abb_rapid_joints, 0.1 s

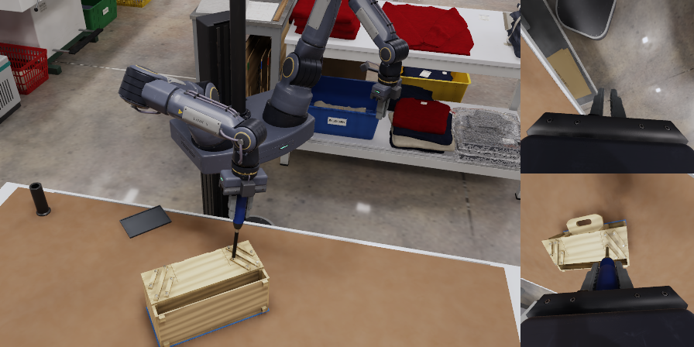R joints 43 41 63 91 -67 83 46, 504 -313 300, 7 -17 -98, 24 96 -15, 30. L joints -8 3 -23 116 -21 58 11, 345 330 312, 0 -1 -100, -26 97 -1, 11. Torso joints 593. Base. Camera 1339 -799 1186, -66 43 -62, 54 84 2
T_ROB_R: MoveAbsJ [43.1,41.5,62.6,91.4,-67.3,82.8,46.0], vmax, fine, tool0;
T_ROB_R: g_MoveTo 29.7;
T_ROB_L: MoveAbsJ [-7.9,3.1,-22.8,116.1,-21.2,57.6,11.2], vmax, fine, tool0;
T_ROB_L: g_MoveTo 11.1;
Set_torso [593.1];
Set_base [0.0,0.0,0.0];

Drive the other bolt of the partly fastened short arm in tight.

T_ROB_R: MoveAbsJ [44.6,42.4,63.4,88.1,-64.6,83.7,42.0], vmax, fine, tool0;
T_ROB_R: g_MoveTo 0.4;
